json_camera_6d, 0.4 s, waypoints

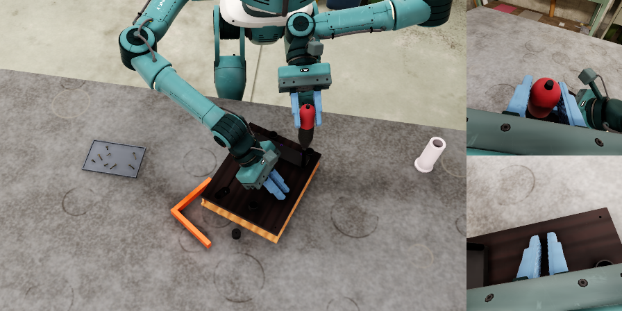R 116 87 1138, 60 68 43, -49 73 -47, 11. L 161 -74 1022, 7 99 -15, -100 7 4, 34. Base. Camera 1830, 0 -54 -84
{"right": {"position": [0.116, 0.087, 1.138], "rotation": [0.635, -0.072, -0.769, -0.490, 0.732, -0.473], "gripper": 0.011}, "left": {"position": [0.161, -0.074, 1.022], "rotation": [-0.048, -0.142, -0.989, -0.997, 0.074, 0.038], "gripper": 0.034}, "base": [0.000, 0.000, 0.000]}

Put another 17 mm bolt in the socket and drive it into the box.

{"right": {"position": [0.115, 0.090, 1.143], "rotation": [0.641, -0.063, -0.765, -0.490, 0.734, -0.471], "gripper": 0.011}, "left": {"position": [0.161, -0.073, 1.023], "rotation": [-0.049, -0.140, -0.989, -0.996, 0.075, 0.038], "gripper": 0.010}, "base": [0.000, 0.000, 0.000]}
